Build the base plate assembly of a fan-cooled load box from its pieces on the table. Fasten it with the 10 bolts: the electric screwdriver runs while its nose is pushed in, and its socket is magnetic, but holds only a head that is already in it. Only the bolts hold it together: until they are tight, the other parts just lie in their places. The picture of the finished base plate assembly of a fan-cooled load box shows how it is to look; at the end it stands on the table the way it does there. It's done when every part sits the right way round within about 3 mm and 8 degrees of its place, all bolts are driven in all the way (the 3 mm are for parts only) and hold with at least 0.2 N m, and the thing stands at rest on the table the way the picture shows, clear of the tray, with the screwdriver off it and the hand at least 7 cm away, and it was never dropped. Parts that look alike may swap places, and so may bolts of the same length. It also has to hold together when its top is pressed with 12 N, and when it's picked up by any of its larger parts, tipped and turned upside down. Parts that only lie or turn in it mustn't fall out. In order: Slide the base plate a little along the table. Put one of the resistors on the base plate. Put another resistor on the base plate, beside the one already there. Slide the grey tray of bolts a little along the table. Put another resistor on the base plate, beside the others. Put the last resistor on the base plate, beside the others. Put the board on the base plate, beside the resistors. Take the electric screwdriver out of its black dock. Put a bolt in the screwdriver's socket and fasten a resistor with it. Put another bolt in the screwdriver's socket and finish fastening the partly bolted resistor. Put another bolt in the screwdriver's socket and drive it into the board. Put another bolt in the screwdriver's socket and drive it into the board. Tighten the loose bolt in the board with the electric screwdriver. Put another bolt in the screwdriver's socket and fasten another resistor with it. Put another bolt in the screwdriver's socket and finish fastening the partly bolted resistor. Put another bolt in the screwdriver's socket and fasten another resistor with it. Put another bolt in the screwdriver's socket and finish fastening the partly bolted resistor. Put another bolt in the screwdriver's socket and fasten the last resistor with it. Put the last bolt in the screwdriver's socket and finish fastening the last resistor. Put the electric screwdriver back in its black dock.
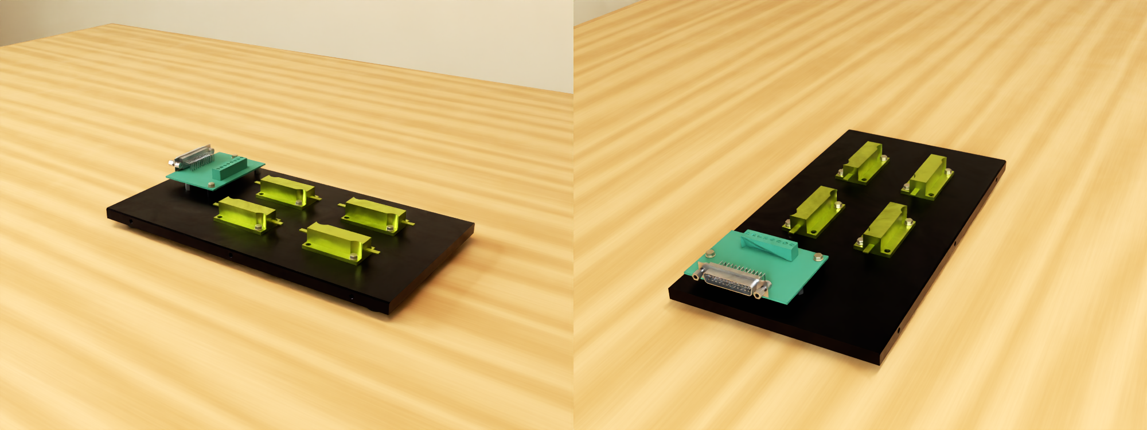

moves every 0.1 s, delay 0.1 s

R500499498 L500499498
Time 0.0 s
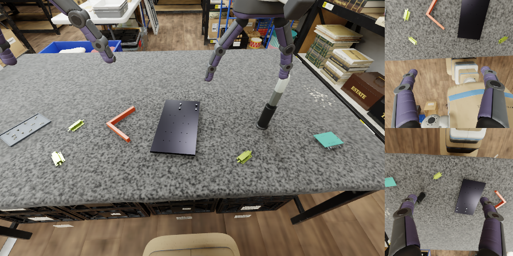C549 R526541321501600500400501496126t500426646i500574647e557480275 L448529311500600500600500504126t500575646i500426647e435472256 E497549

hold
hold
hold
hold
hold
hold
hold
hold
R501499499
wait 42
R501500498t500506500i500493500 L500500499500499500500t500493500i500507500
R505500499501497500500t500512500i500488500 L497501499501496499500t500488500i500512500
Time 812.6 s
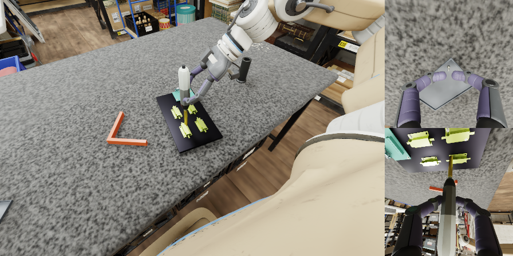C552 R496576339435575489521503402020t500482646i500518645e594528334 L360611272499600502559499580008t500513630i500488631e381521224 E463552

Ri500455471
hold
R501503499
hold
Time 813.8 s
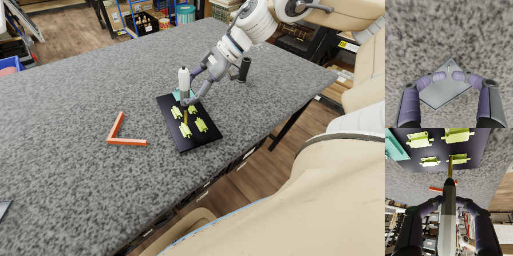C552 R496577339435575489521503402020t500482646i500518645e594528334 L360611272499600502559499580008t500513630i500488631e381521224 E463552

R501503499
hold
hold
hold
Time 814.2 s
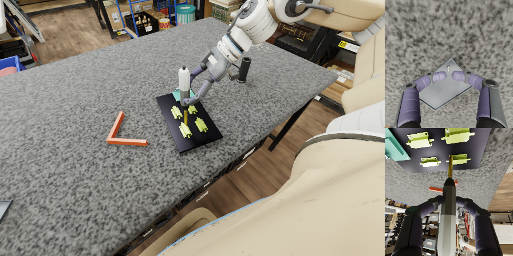C552 R496577339435575489521503402020t500482646i500518645e595528334 L360611272499600502559499580008t500513630i500488631e381521224 E463552

hold
R501503498
hold
hold
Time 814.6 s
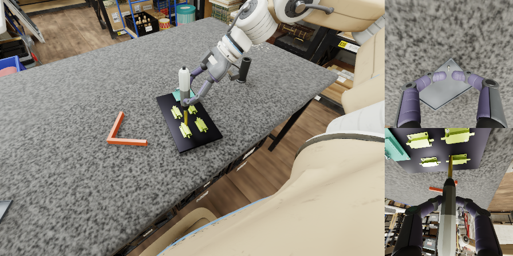C552 R496577339435575489521503402020t500482646i500518645e595528334 L360611272499600502559499580008t500513630i500488631e381521224 E463552

R500503499
hold
hold
hold
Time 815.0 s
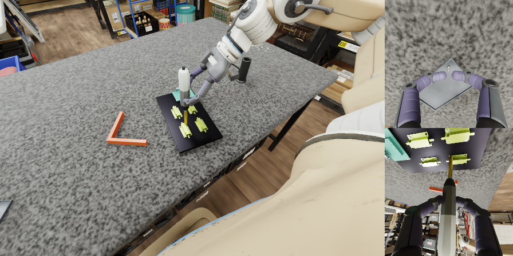C552 R496577339435575489521503402020t500482646i500518645e594528334 L360611272499600502559499580008t500513630i500488631e381521224 E463552

R501503499
hold
R501503498i500457473
R501503498i500456472
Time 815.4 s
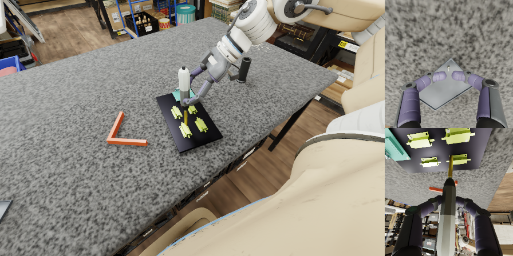C552 R496577339435575489521503402020t500481646i500518645e594528334 L360611272499600502559499580008t500513630i500488631e381521224 E463552

hold
Ri500456471
hold
Lt500498500i500501500
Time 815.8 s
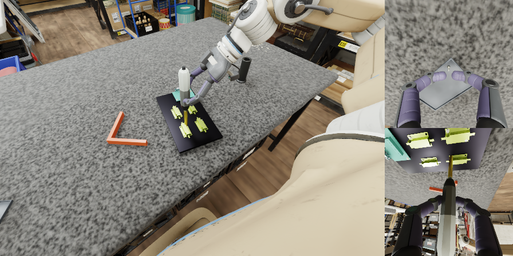C552 R496577339435575489521503402020t500482646i500518645e595528334 L360611272499600502559499580008t500513630i500488631e381521224 E463552

L499500500
R501501499 L496501502500501500500t500497500i500502500
R500498499 L494503504t500495500i500505500
R499494499 L494505505500502500500i500505500e504513512
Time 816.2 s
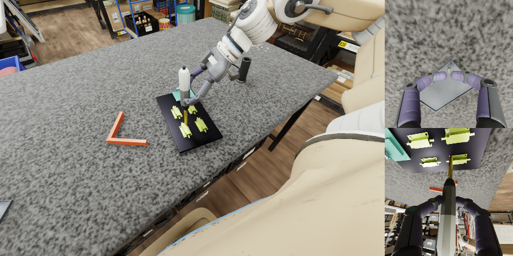C552 R496577339435575489521503402020t500482646i500518645e595528334 L358611273499600502560499580004t500510630i500489631e382521225 E463552

R499491500 L494505503t500496500i500505500
R499487500 L496504502t500500499i500502499
R499485499 L498501500t500494495i500511493
R500489498 Lt500487490i500520485
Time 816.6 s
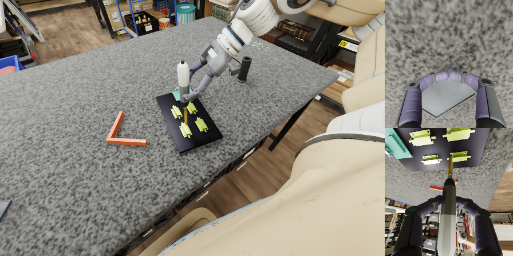C552 R496573339436576489521503402020t500482646i500518645e594527334 L356613275499600501561500579000t500507630i500493631e383525228 E463552

R500493498 Lt500481486i500527477
Lt500482486i500527477
hold
R501498499
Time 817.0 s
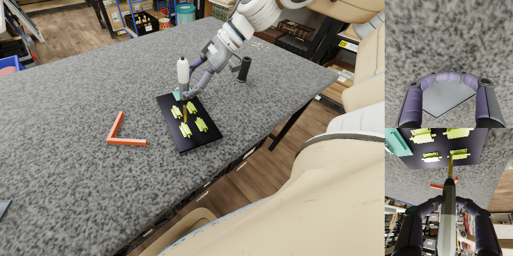C552 R496571339436576489521503402020t500482646i500518645e593526334 L356613275499600502561500579000t500505628i500495629e383525228 E463552

hold
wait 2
L501500498
L501502498
L501503498
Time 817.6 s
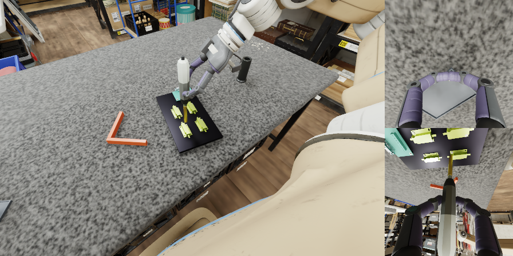C552 R496571339436576489521503402020t500482646i500518645e593526334 L356614275499600502561499579000t500505628i500495629e383525228 E463552

L501503498
L501503498
L501503499
L501503499
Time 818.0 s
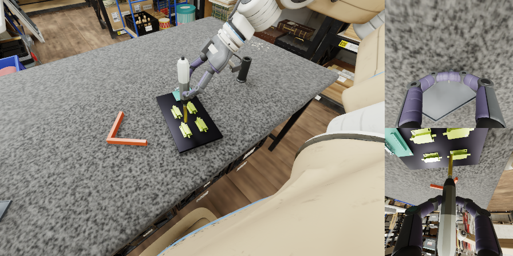C552 R496571339436576489521503402020t500482646i500518645e593526334 L356615275499600502561499579000t500505628i500495629e383526228 E463552

L501499498t500483487
hold
hold
hold
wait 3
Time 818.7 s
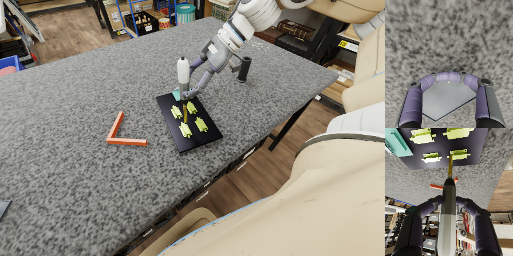C552 R496571339436576489521503402020t500482646i500518645e593526334 L356615275499600502561499579000t500505628i500495629e383526228 E463552

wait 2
L502499497
L504500496
L506500494
L508500493
L508500493
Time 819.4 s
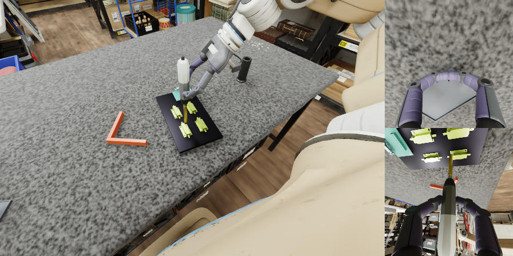C552 R496571339436576488521503402020t500482646i500518645e593526334 L358615274499600502561500579000t500505628i500495629e382525226 E463552

L508500493
Ri500456472 L508499493
L508499493
L507500493
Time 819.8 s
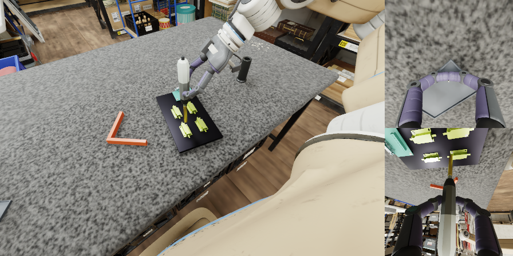C552 R496571339436576488521503402020t500482646i500518645e593526334 L361616271498600502561500579000t500505628i500495629e380525223 E463552

Ri500455471 L505500494
L504500496
L503499498
hold
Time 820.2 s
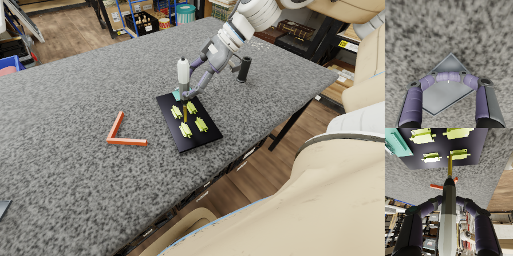C552 R496571339436576488521503402020t500482646i500518645e593526334 L363616269499600502561499579000t500505628i500495629e379524220 E463552

hold
L500499498
hold
Lt500484488i500525480
L501496499t500485489i500524481
L502493498t500484488i500525480
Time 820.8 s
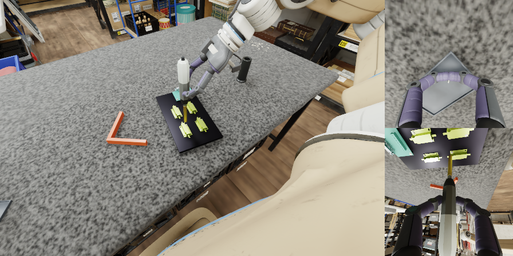C552 R496571339436576489521503402020t500482646i500518645e593526334 L363616269499600502561499579000t500505628i500495629e379524220 E463552

L504488496t500490492i500518487
L505486494t500501499i500503497
L506487494t500507501i500493501
L505491495t500507501
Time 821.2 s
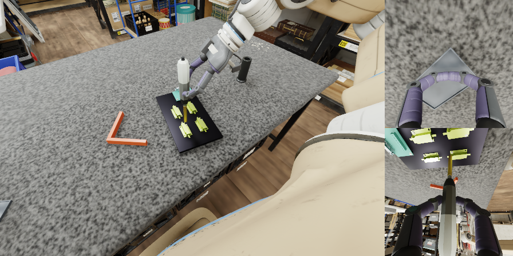C552 R496571339436576488521503402020t500482646i500518645e593526334 L365612268499600502561499579000t500506629i500495629e378522218 E463552

L503495497
Li500497501
hold
L500499499
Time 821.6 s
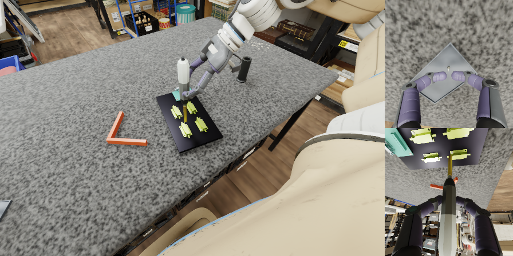C552 R496571339436576488521503402020t500482646i500518645e593526334 L366610267499600502561499579008t500513630i500488630e378520217 E463552

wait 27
L500500498
L500502498
L501504498
L501504498
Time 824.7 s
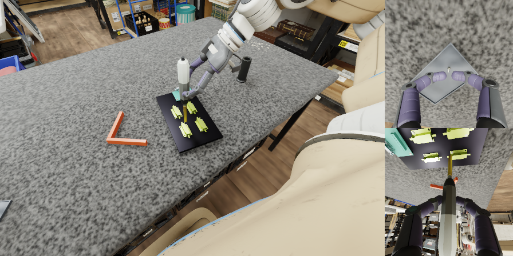C552 R496571339436576489521503402020t500482646i500518645e593526334 L366611267499600502561499579008t500513630i500488631e378521217 E463552

L501505498500499500500
L501505498
L501504499
L501503499
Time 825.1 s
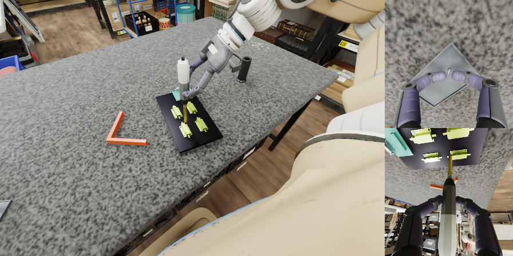C552 R496571339436576489521503402020t500482646i500518645e593526334 L366614267499600501560500580008t500513630i500488631e378522217 E463552

hold
L500500498
hold
hold
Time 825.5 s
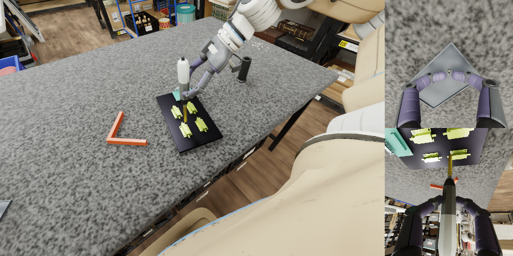C552 R496571339436576489521503402020t500482646i500518645e593526334 L366615267499600501560500580008t500513630i500488631e377523217 E463552

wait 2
L501499499
L501501499
L501503499
L500503499
L500503499
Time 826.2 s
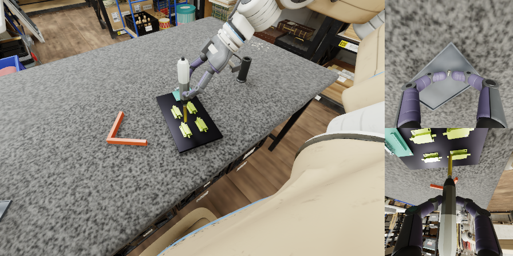C552 R496571339436576489521503402020t500482646i500518645e593526334 L366616267499600501560500580008t500513630i500488631e377523217 E463552

L501503498
L500499499
L501498498t500500501
Li500499501
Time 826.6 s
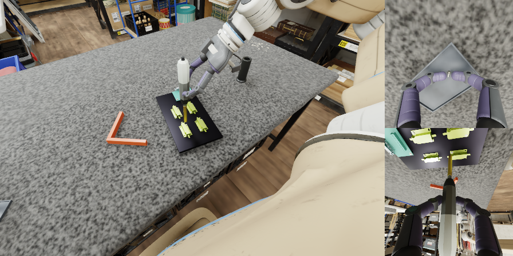C552 R496571339436576489521503402020t500482646i500518645e593526334 L366616267499600502560500580008t500513630i500488630e377524218 E463552

hold
L500499499
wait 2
Lt500495500i500505500
hold
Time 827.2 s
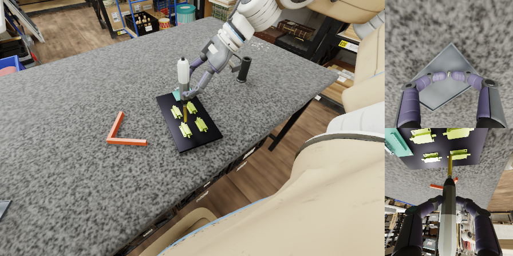C552 R496571339436576489521503402020t500482646i500518645e593526334 L366616267499600501560500580008t500513630i500488631e377524217 E463552

L501500498t500495500i500505500
Lt500496500i500505500
Lt500500499i500502499
L500500499t500499498i500505497
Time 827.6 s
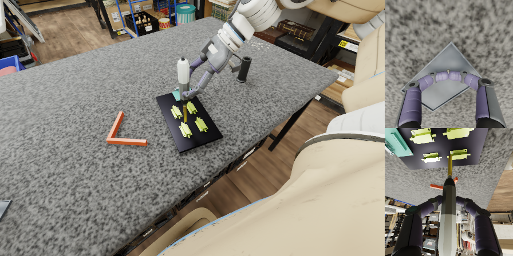C552 R496571339436576489521503402020t500482646i500518645e593526334 L366616267499600502560500580000t500507630i500493631e377524217 E463552

hold
Lt500497499i500505498
Lt500496498
Li500506497
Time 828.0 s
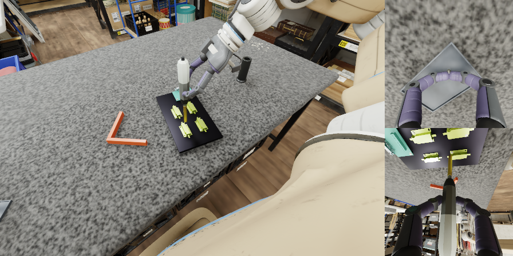C552 R496571339436576489521503402020t500482646i500518645e593526334 L366616267499600501560500580000t500508629i500494630e377524217 E463552

Lt500495497i500507496
Li500508495
Lt500494497i500509495
Li500510495
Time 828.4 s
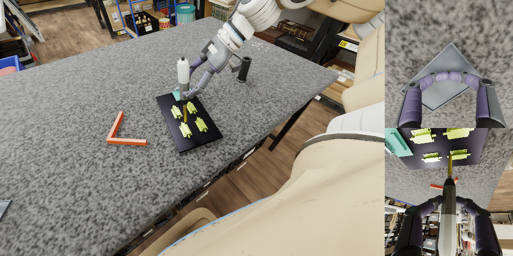C552 R496571339436576489521503402020t500482646i500518645e593526334 L366616267499600501560500580000t500507629i500494630e377524217 E463552

Lt500493496i500510494
Li500511493e499509501
L500498499i500512493
L500495498t500493495i500513492
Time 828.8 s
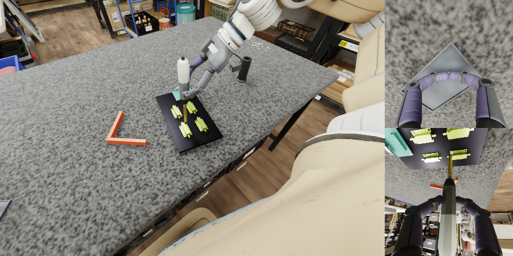C552 R496570339436576488521503402020t500482646i500518645e593525334 L366615267499600502560499580000t500507629i500494630e377524217 E463552

L500489499t500492495
L500485499i500513491
L501485499
L501488498
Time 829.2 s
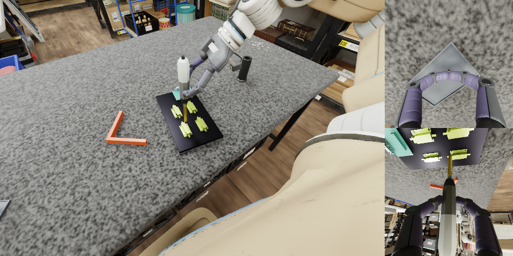C552 R496570339436576489521503402020t500482646i500518645e593526334 L366611267499600502560500580000t500507630i500494630e377523216 E463552

L501492498
hold
L500498499
hold
hold
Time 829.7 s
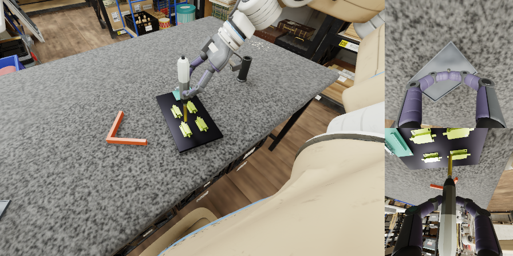C552 R496570339436576489521503402020t500482646i500518645e593526334 L366609267499600501560500580000t500507630i500494630e377521216 E463552

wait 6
L501499499500499500500
R497496499498503499500 L502498499500496499500
R492493500495507498500 L503497500500492499500
R484491501492513496500 L506497502501484499500e502497504
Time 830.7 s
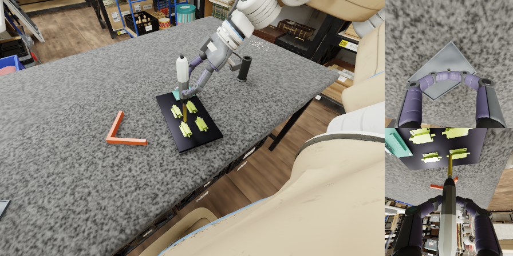C552 R495570339436576489518500402020t500482646i500518645e593525334 L367608267500600501557499582000t500507630i500494630e377521216 E463552

R477491502488518494500 L510498503501476499500
R470492503483524492500 L514498505501466499500e502499505
R465495504480530490500 L517499506501457498500e503499506
R464499504478534489500 L519499508501451497500
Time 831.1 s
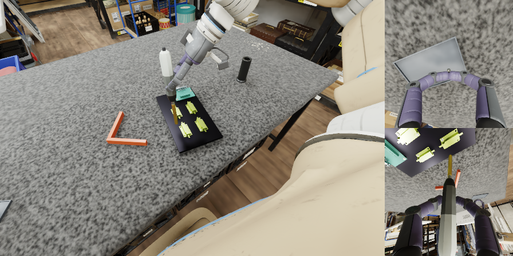C552 R484568341441580491487479403020t500482646i500518645e581520339 L372609269500600503519497598000t500507630i500494630e378521217 E463552

R467503503477535489500 L520499508500449496500e503502507
R471508501476536489500 L521499509500447495500
R476511500476536489500 L521499509500447495500e503501508
R479513497476537489500 L522500509499447494500
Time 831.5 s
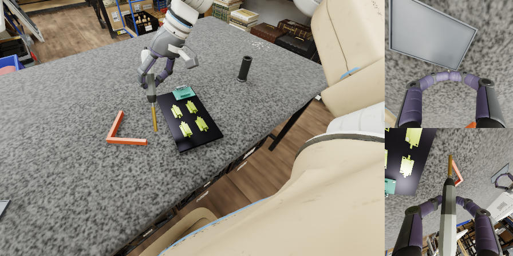C552 R471570342450586489438456435020t500482646i500518645e561516342 L381608273504600505447498585000t500507630i500494630e379521218 E463552

R482515493477536489500 L521500508499448494500
R485517489477536489500 L521501508498448493500e502505506
R487516485476536489500e475512500 L521499508498447493500
R489516480476536489500 L520499508497448492500
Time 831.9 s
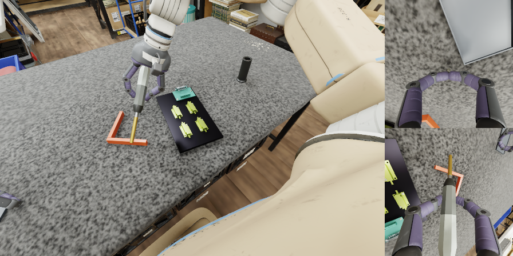C552 R463578339458589482410456493020t500482646i500518645e547519343 L390609278509599507403507523000t500507630i500494630e379523220 E463552

R489516476476535489500 L520500507497448492500
R489520473477534489500 L519501507496449491500e502508506
R488521471478533490500 L520499508495448491500
R488523470481529492500 L521499509495448491500
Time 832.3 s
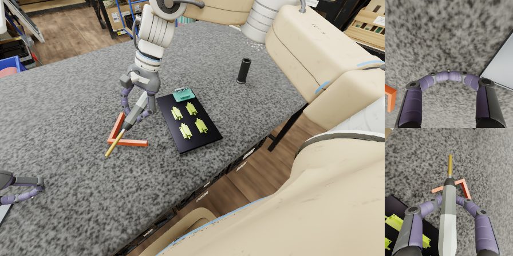C552 R457589329461588472416479551020t500482646i500518645e539529343 L398612282514598510415518450000t500507630i500494630e379529222 E463552

R489526471484524493500 L521502508494449490500e502512505
R488522474488518495500 L520500509494448489500t500493495
R488519480492512496500 L520499509493449489500e502506506
R489513485495506499500e488510496 L520499508493450489500
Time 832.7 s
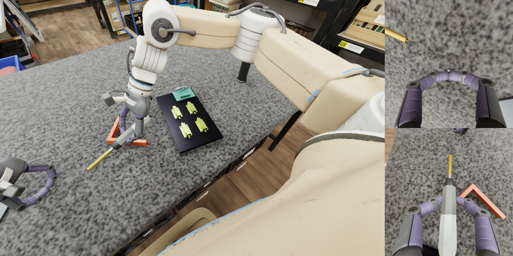C552 R451597318459585466436500577020t500482646i500518645e535538342 L407611286520597514476519405000t500507630i500494630e380531224 E463552

R492511489 L519501506492452489500
R494504493500501501500 L518502507493458490500
R498506496 L515508505494466492500
R499500499500500500500 L510508504496475494500
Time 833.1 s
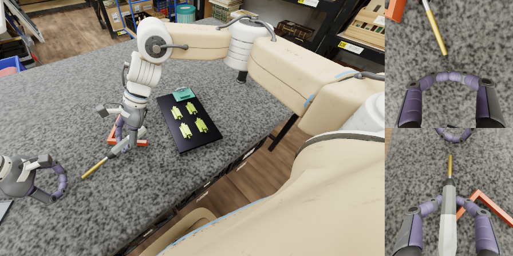C552 R447603314459584465440503580020t500482646i500518645e531543341 L414613290524596518542506409000t500507630i500494630e381534227 E463552

L507508502498484496500
Ri500455470 L504506501499492498500
L502505500
Li500514490
